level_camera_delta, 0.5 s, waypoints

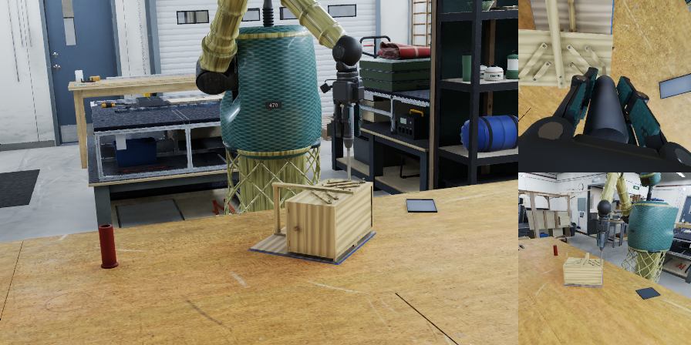R 250 309 1846, 0 100 0, 70 0 71, 32. Base. Camera 626, -1 22 97, 100 5 0

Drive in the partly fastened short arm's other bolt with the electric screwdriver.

R500505500500500500491
